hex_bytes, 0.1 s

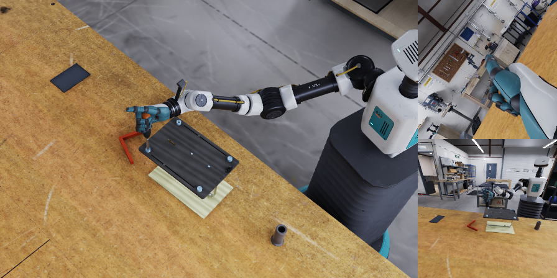R -155 1327 967, -23 -9 -97, -97 -5 24, 0, tips 54 100 78, 22 32 65, 5 28 62, -11 29 66, -28 37 70. Base. Camera 1703, 4 81 58, 100 -5 0

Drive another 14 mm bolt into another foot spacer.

80080780B800800800FFF800800800800800800800800800800800800800800800800800800
